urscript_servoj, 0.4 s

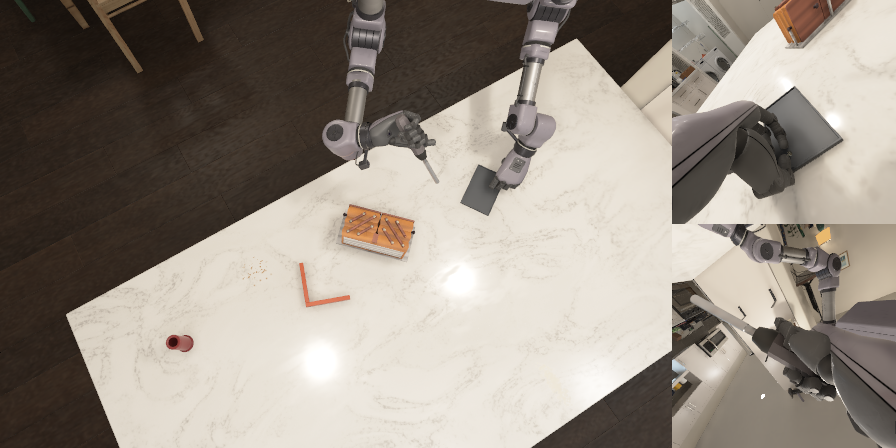R joints -6 1 91 -67 94 -21, 371 -45 420, 55 70 46, -79 62 1, 0, tips 65 96 78, 20 33 76, 5 29 63, -10 28 59, -27 39 71. L joints -31 2 95 24 -30 -35, 237 242 3, 0 0 -100, -95 33 0, 1, tips 16 -35 108, 22 -58 110, 5 -44 74, -11 -40 66, -27 -38 60. Torso joints 630. Base. Camera 864 -172 1358, -28 -5 -96, -16 99 0
servoj([-0.1116, 0.0138, 1.5805, -1.1774, 1.6444, -0.3749]) # right
rq_move(255) # right
set_thumb([0.065, 0.096, 0.078]) # right
set_index([0.020, 0.033, 0.076]) # right
set_middle([0.005, 0.029, 0.063]) # right
set_ring([-0.010, 0.028, 0.059]) # right
set_little([-0.027, 0.039, 0.071]) # right
servoj([-0.5412, 0.0269, 1.6580, 0.4204, -0.5309, -0.6141]) # left
rq_move(252) # left
set_thumb([0.016, -0.035, 0.108]) # left
set_index([0.022, -0.058, 0.110]) # left
set_middle([0.005, -0.044, 0.074]) # left
set_ring([-0.011, -0.040, 0.066]) # left
set_little([-0.027, -0.038, 0.060]) # left
set_torso([0.630])
set_base([0.000, 0.000, 0.0000])

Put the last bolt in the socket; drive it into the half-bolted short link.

servoj([-0.1116, 0.0141, 1.5831, -1.1788, 1.6425, -0.3706]) # right
set_thumb([0.065, 0.095, 0.080]) # right
set_index([0.020, 0.033, 0.071]) # right
set_middle([0.005, 0.031, 0.059]) # right
set_ring([-0.010, 0.029, 0.056]) # right
set_little([-0.027, 0.040, 0.069]) # right
servoj([-0.5348, 0.0251, 1.6520, 0.4190, -0.5309, -0.6145]) # left
rq_move(253) # left
set_thumb([0.016, -0.035, 0.109]) # left
set_ring([-0.012, -0.040, 0.066]) # left
set_little([-0.027, -0.037, 0.059]) # left
